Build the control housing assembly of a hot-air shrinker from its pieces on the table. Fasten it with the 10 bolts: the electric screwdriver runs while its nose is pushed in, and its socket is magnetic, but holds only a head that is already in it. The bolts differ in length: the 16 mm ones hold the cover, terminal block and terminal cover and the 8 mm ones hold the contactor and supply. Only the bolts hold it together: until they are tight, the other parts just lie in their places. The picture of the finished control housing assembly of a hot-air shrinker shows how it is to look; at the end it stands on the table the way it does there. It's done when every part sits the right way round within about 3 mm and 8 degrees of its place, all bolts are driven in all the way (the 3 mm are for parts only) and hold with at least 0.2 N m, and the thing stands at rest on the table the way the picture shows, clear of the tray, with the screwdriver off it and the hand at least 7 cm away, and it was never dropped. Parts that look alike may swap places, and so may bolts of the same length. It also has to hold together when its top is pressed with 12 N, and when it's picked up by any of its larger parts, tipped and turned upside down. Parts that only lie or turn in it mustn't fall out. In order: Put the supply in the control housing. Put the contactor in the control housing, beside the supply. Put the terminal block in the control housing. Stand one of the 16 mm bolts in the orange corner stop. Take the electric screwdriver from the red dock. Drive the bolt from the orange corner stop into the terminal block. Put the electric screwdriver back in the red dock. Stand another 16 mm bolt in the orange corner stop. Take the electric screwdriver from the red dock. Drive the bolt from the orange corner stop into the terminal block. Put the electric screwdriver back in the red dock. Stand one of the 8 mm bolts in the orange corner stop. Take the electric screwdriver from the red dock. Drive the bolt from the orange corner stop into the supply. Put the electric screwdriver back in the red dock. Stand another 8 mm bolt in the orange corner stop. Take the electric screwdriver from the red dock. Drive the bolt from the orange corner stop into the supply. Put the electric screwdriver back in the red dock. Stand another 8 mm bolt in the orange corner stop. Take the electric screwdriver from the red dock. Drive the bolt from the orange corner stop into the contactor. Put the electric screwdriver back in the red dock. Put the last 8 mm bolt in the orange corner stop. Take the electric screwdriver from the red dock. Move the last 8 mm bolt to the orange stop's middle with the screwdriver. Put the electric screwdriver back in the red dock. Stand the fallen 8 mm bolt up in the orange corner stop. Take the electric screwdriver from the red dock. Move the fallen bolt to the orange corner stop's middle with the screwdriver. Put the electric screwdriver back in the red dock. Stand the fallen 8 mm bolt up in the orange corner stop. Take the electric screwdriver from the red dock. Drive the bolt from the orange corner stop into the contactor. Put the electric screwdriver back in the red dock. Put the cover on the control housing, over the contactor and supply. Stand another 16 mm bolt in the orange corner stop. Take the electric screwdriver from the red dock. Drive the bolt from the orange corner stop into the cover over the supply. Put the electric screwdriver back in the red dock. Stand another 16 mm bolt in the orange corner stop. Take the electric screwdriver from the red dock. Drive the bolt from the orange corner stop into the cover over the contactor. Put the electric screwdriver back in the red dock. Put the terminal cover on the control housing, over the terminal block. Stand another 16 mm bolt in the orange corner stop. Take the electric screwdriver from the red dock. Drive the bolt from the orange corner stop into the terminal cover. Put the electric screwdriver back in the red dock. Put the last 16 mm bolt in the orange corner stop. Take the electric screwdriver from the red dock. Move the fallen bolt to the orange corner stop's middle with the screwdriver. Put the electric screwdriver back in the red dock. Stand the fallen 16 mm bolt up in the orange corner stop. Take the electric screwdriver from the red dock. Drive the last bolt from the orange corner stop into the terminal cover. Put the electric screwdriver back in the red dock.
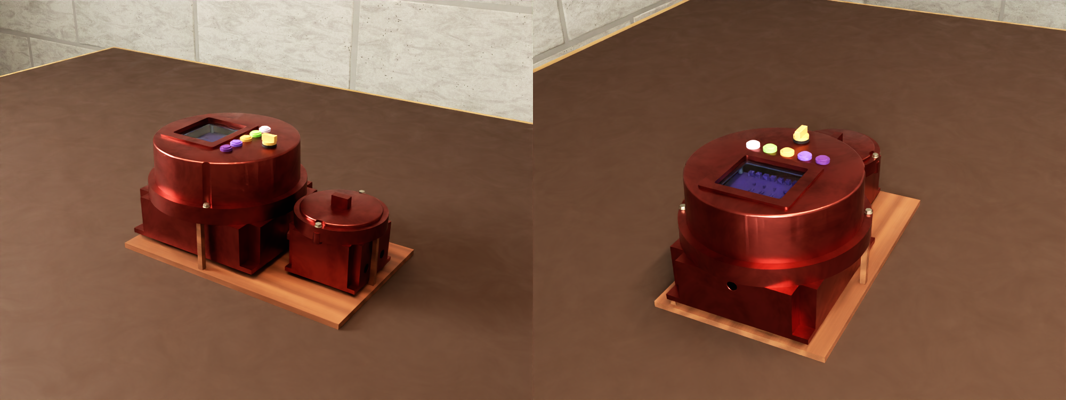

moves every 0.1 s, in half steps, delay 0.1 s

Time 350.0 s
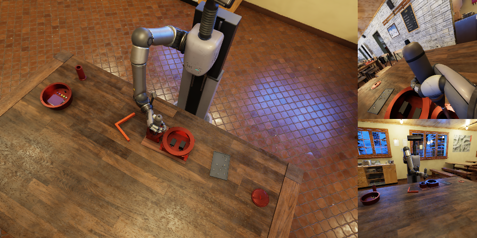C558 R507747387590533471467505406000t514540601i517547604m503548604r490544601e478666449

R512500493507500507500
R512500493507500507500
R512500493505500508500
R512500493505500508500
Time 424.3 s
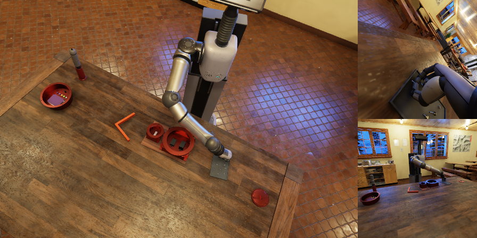C558 R591791366504600499599496485000t515534589i516545590m505538553r492535547e513717409

Rr500500501
Rm500499502e505490497
hold
hold
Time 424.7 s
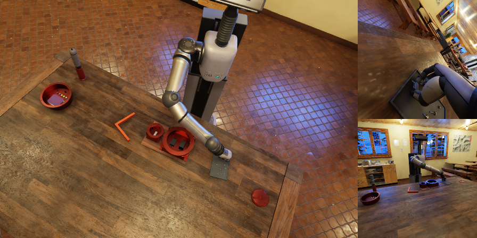C558 R591791366504600499599496485000t515534589i516546591m505538554r492536548e513717409

hold
hold
Rr500500501
hold
Rt501502500
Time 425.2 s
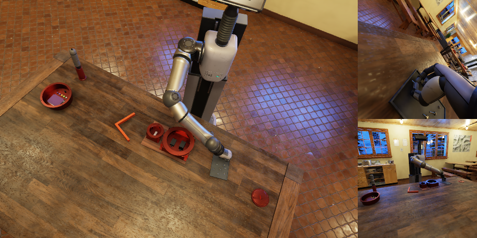C558 R591791366504600499599496485000t515535589i516546591m505537554r492536549e514716408

hold
hold
hold
hold
hold
hold
hold
Rt501502499
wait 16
R501498502
R501492502r500500499
R501482502
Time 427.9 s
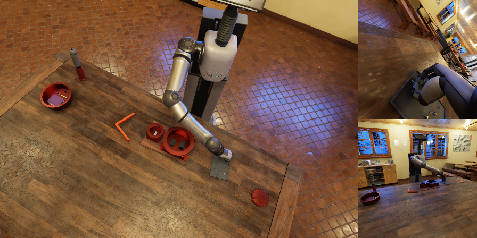C558 R591791367504600499599496485000t515535589i516546591m505537554r492536549e514716408

R500472500t500501500
R500458500
R503442501m500500501r500500501
R503434501i500498499
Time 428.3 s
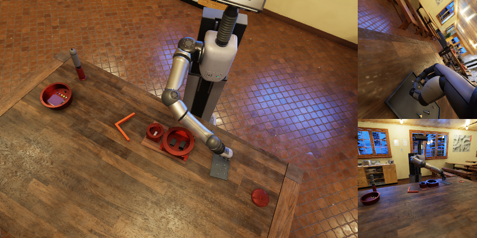C558 R591786366504600499599496485000t515534590i516545591m505537555r492536548e513713408

R503440501
R500458500r500499501
R501476502m500500501
hold
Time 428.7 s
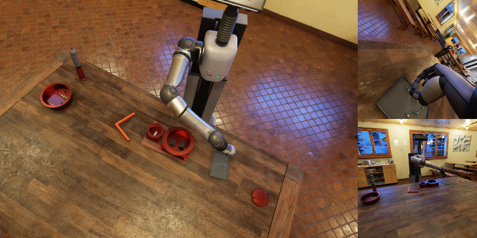C558 R591776366504600499599496485000t515534590i516545591m505537555r492535549e511706407

hold
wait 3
B499499500
B493493500
B483484501
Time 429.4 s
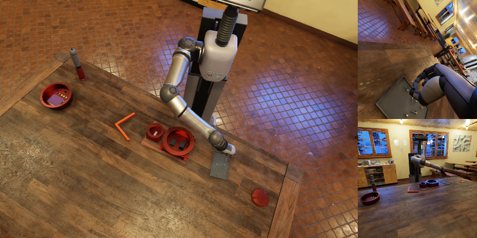C558 R591776366504600499599496485000t515534590i516545591m505537556r492535550e510706408

B472474501
B463466501
B459461502
B460462502
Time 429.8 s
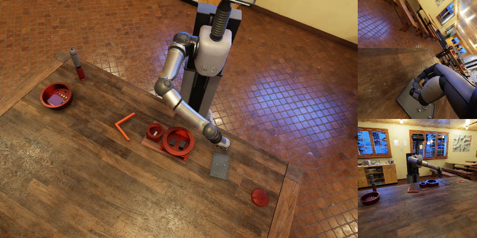C558 R583776379504600499599496485000t515534590i516545591m505537556r492535550e502705420

B464466501
B470472501
R505502497 B480481501
hold
